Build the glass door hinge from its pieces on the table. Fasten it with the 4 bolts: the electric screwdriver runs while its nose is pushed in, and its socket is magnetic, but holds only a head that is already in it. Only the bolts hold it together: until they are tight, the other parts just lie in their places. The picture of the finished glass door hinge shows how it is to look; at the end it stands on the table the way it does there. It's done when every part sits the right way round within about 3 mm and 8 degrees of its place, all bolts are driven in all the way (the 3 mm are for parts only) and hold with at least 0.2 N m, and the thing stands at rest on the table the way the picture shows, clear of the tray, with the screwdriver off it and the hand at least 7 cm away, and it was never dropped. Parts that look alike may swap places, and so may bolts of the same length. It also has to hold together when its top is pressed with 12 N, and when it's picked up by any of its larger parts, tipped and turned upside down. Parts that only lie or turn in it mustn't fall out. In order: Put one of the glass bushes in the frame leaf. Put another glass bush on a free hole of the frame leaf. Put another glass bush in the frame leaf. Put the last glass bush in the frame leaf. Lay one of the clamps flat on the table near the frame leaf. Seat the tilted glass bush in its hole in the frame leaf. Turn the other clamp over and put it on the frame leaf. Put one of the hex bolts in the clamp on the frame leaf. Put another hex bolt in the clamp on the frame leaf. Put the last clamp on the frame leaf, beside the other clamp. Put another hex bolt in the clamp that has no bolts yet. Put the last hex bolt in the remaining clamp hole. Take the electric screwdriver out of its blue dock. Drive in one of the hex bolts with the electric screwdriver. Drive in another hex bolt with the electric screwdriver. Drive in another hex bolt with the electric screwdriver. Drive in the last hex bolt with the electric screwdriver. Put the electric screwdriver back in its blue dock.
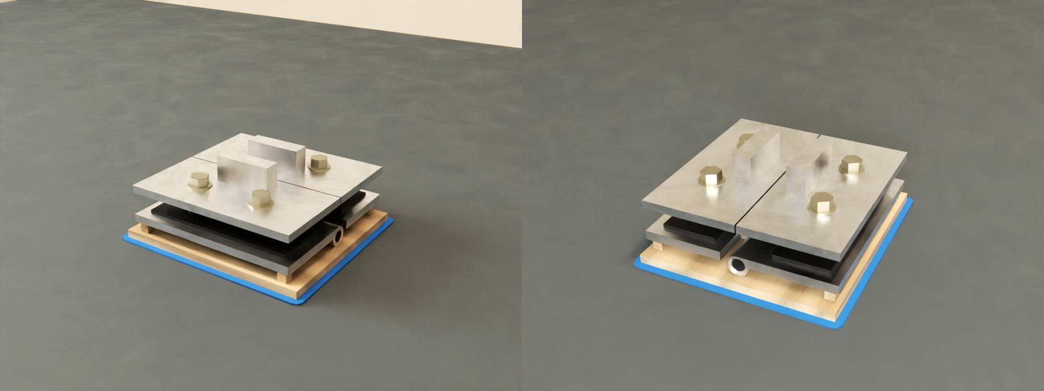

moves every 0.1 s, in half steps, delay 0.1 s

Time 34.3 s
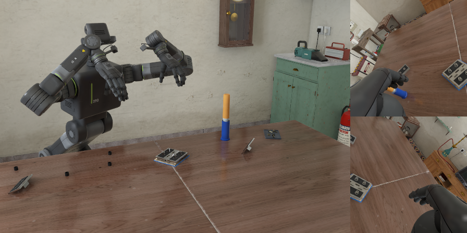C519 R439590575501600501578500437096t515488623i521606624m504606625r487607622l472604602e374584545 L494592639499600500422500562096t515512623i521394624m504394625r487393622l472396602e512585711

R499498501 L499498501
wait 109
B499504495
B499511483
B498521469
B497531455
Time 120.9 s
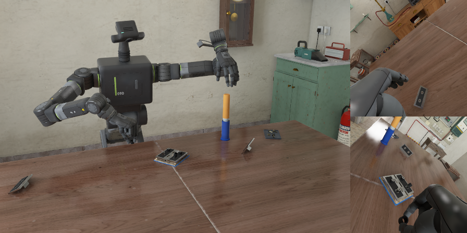C519 R455644582517598502598483499004t516533624i516558626m507545563r490543556l478541551e355620610 L557590631499600500466500594096t515512623i521394624m504394625r487393622l472396602e566588715

R584518516500500496500
R575526515500500496500i501488496e560510497
R566532511
R556532508498500496500
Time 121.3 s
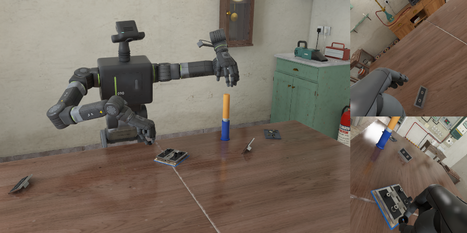C519 R475648585520598502598480499004t516533624i516558626m507545563r490543556l478541551e372622608 L557590631499600500466500594096t515512623i521394624m504394625r487393622l472396602e566588715

R546530509
R532520505
R520510505499502497500
R508504502
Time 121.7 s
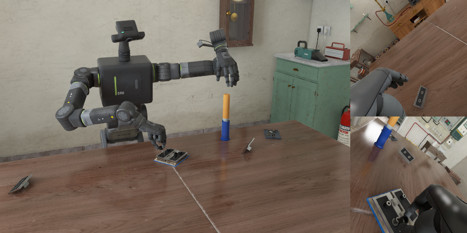C519 R484654586521598502598479499004t516533624i516558626m507545563r490543556l478541551e378624608 L557590631499600500466500594096t515512623i521394624m504394625r487393622l472396602e565588715

R501500503
hold
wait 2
Rt501512496
hold
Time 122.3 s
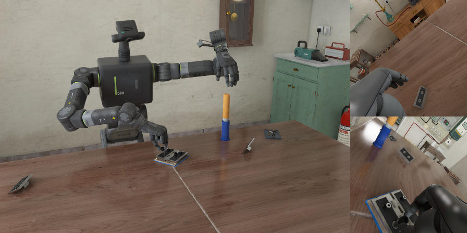C519 R485654586522598501598478499004t516533624i516558626m507545563r490543556l478541551e379625608 L557590631499600500466500594096t515512623i521394624m504394625r487393622l472396602e566588715

hold
hold
hold
R497498501
R495502501
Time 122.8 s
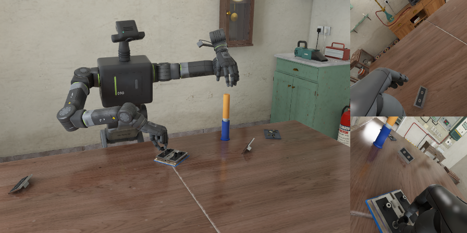C519 R485654586522598501598478499004t516533624i516558626m507545563r490543556l478541551e379625608 L557590631499600500466500594096t515512623i521394624m504394625r487393622l472396602e566588715

R495504501
R496506502500498500500
R498504503
R498504503
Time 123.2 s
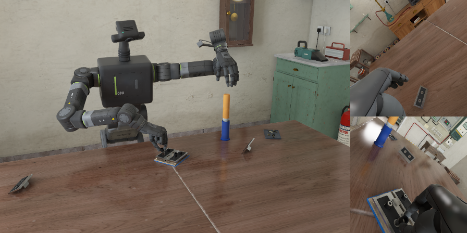C519 R485656586522598502598478499004t516533624i516558626m507545563r490543556l478541551e378626609 L557590631499600500466500594096t515512623i521394624m504394625r487393622l472396602e566588715

R499502502
R500500500
R502498501
R503498502
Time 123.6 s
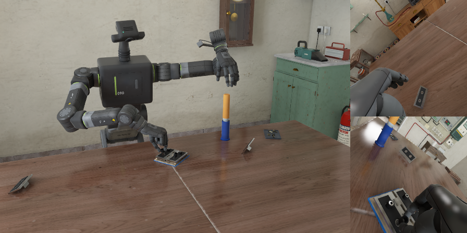C519 R485657586522598502598478499004t516533624i516558626m507545563r490543556l478541551e379626609 L557590631499600500466500594096t515512623i521394624m504394625r487393622l472396602e566588715

R503498499499500502500
R503498499500500504500
R502498501501500510500
R501500503501500514500
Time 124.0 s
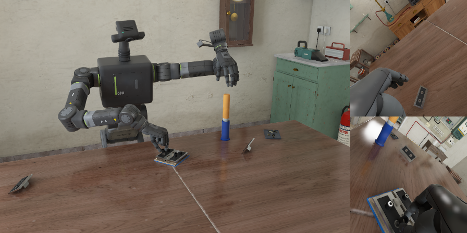C519 R486657586518598502598482499003t516533624i516558626m507545563r490543556l478541551e381625608 L557590631499600500466500594096t515512623i521394624m504394625r487393622l472396602e566588715

R501500503499500518500
R501502503500500519500
R501500503501500514500
hold
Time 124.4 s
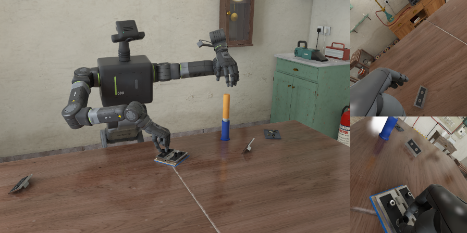C519 R486657587507600502600493499003t515533624i516559626m507545563r490543556l478541551e385622608 L557590631499600500466500594096t515512623i521394624m504394625r487393622l472396602e566588715

R497498501499500502500
hold
Rt500511497i502487496
hold
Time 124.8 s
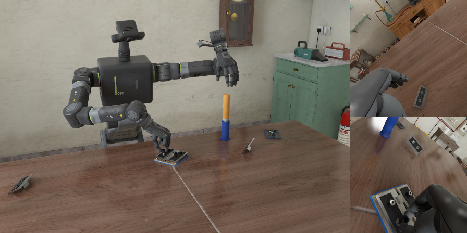C519 R486657586505600502600495499003t515533624i516559626m507545563r490543556l478541551e386621607 L557590631499600500466500594096t515512623i521394624m504394625r487393622l472396602e566588715

hold
hold
Rt501512497
hold
hold
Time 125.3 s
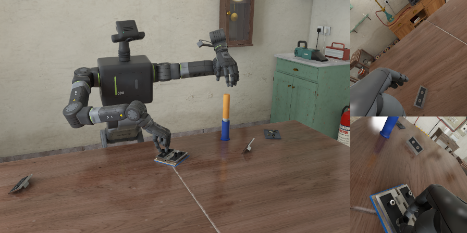C519 R486657586505600502600495499004t515533624i516558626m507545563r490543556l478541551e386621607 L557590631499600500466500594096t515512623i521394624m504394625r487393622l472396602e566588715

hold
hold
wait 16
Rt502511496
hold
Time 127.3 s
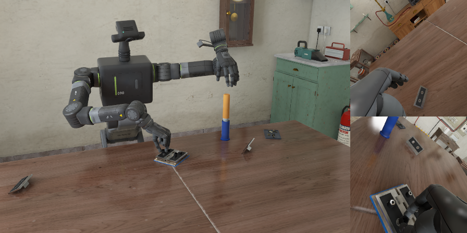C519 R486657586505600502600495499003t515533624i516559626m507545563r490543556l478541551e386621607 L557590631499600500466500594096t515512623i521394624m504394625r487393622l472396602e565588715

hold
hold
Rt501511497
hold
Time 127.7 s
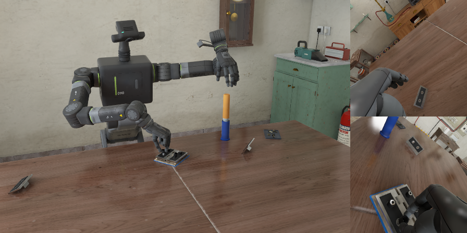C519 R486657586505600502600495499003t516533624i516559626m507545563r490543556l478541551e386621607 L557590631499600500466500594096t515512623i521394624m504394625r487393622l472396602e566588715

hold
hold
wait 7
Rt500511497
hold
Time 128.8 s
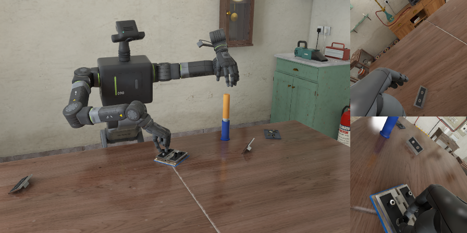C519 R486657586505600502600495499004t516533624i516559626m507545563r490543556l478541551e386621607 L557590631499600500466500594096t515512623i521394624m504394625r487393622l472396602e565588715

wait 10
Rt501511497
hold
hold
hold
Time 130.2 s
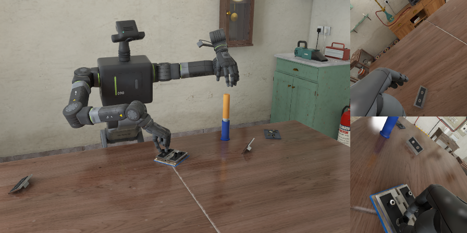C519 R486657586505600502600495499004t515533624i516559626m507545563r490543556l478541551e386621607 L557590631499600500466500594096t515512623i521394624m504394625r487393622l472396602e565588715

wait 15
R499500502
R499502502501500503500
R500506500500500504500
R500508500499500506500
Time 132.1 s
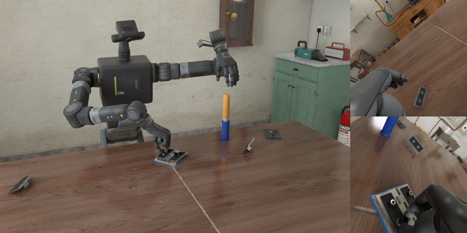C519 R486658586504600502600496499004t515533624i516558626m507545563r490543556l478541551e387621607 L557590631499600500466500594096t515512623i521394624m504394625r487393622l472396602e565588715

R500506500500500504500
R499504502t502510497i502489496
R497500501499500502500t501504499i501495499
R497500501t499500500i500501500
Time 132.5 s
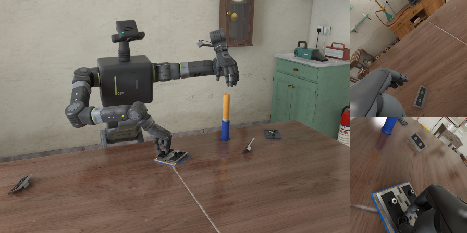C519 R486660586501600501600499499004t515533624i516559626m507545563r490543556l478541551e389620608 L557590631499600500466500594096t515512623i521394624m504394625r487393622l472396602e565588715

Rt500499500i500501500
Rt500498500i500502500
Rt500498500
Rt500496500i499505500m500500501r500500501
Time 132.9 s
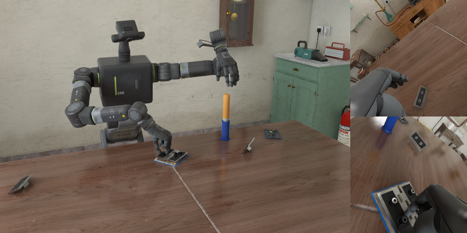C519 R486660586501600501600499499007t515531625i516561626m507545563r490543556l478541551e389620607 L557590631499600500466500594096t515512623i521394624m504394625r487393622l472396602e565588715

Rt500495500i499507499m500500504r500499502l501498503
Rt500497500i499505499m500499504r500498506l500498505
Rm499499507r500499504l500498504
Rm499499506r500498506
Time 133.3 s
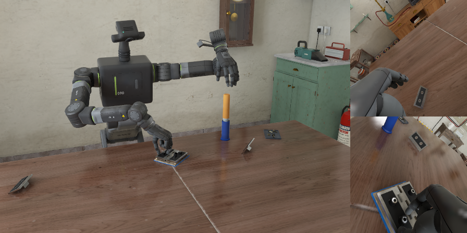C519 R486660586501600501600499499014t515526625i515567625m507544568r490542561l478539555e389620608 L557590631499600500466500594096t515512623i521394624m504394625r487393622l472396602e565588715

R499492502m500501504r500499505l501500502
R497484501m500500502r500498503
R494472499501502498500m500500502r500500502
R486462496500504500500t500503500i500498500m500500503l500500503
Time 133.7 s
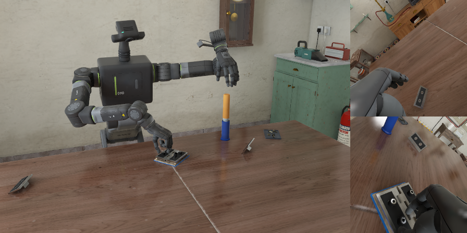C519 R486658586501600501600499499014t515526625i515567625m506544572r490540565l479539557e389620607 L557590631499600500466500594096t515512623i521394624m504394625r487393622l472396602e565588715

R469452493500510500500t500506500i500495500
R453446488500516500500e458472489
R433448476500522500500t500505500i501495500
R419456468500526500500t500505500i501495500
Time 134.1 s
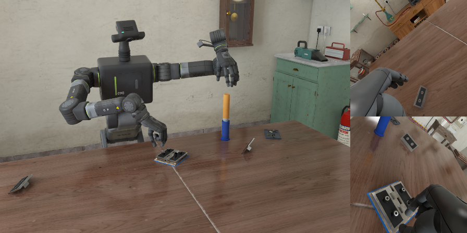C519 R477647583501600501599499489006t515532625i515562625m507544574r490540566l479539560e380614605 L557590631499600500466500594096t515512623i521394624m504394625r487393622l472396602e566588715

R409468461500530500500t500505500i501495500
R404478461500532500500t500501500i500498500
R402490462502534501500t500506498i500494498m500500499r500500499l500500499
R399498463502534501500t500510497i501490497m500500497r500500497l500500497e419494514
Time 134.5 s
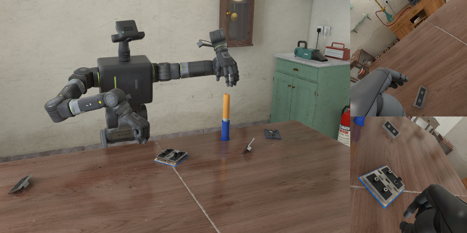C519 R458643575501600501594499466000t515537624i516557625m507544574r490540566l479539560e363613606 L557590631499600500466500594096t515512623i521394624m504394625r487393622l472396602e566588715

R397500461500534500500t501511496i502489496l501500497
R396498459500534500500m500500497r500500497
R396498459500534500500i501494498m500500497r500500497l501501497
R392500458500534500500m500500497
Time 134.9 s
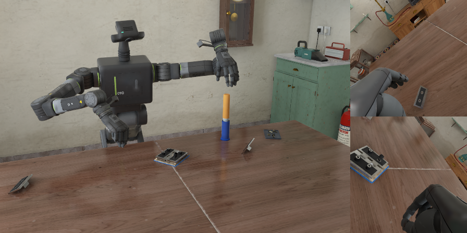C519 R440643568502600501585499447000t516541623i517552624m507544571r490540562l479539557e351612609 L557590631499600500466500594096t515512623i521394624m504394625r487393622l472396602e566588715

R391498460500534500500m500500497r500500497l500500498
R393498461500534500500m500500497r500501497l500500498e438486530
R395498460502534501500t501506498i501495498m500500497l500500498
R398498460500534500500t501505498i501496498m500500497r500501498l500501498
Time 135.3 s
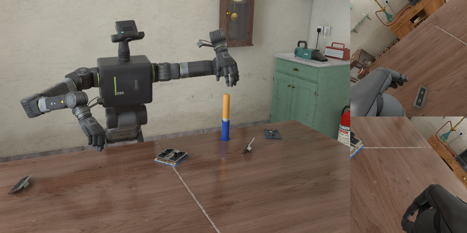C519 R418643559502600501569499428000t515541623i517552624m507544567r490541559l479540554e337611616 L557590631499600500466500594096t515512623i521394624m504394625r487393622l472396602e566588715

R400500461499534502500t501505499m500500497r500501498l500501498
R398498460499534502500t500505499m500500497
R401496459500534500500t500506498i500495498m500501498r499501499l500501499
R403498460500534500500r499501499
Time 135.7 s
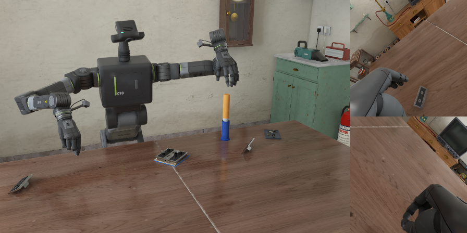C519 R395643550502600500547499412000t515542623i517553624m507545563r490542556l478541551e326609623 L557590631499600500466500594096t515512623i521394624m504394625r487393622l472396602e566588715

R401500459500536500500t501505498
R398500460500534500500i501496499r500501499e478486517
R402500462499532502500t501504499
R409498464499532502500
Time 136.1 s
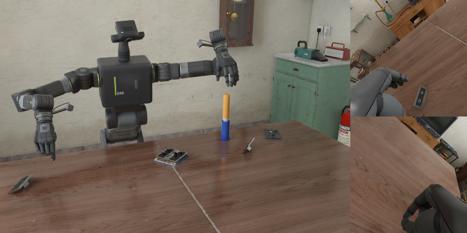C519 R374643541502600500525499403000t515542623i517553624m507545563r490543556l478542551e321607627 L557590631499600500466500594096t515512623i521394624m504394625r487393622l472396602e566588715

R415504467500530500500t500496502i499503502m500499505r500498505l501499504
R416508466500528500500m499498511r500497510l501498509
R426510472499524502500i499503501l501498508
R441510478499522502500
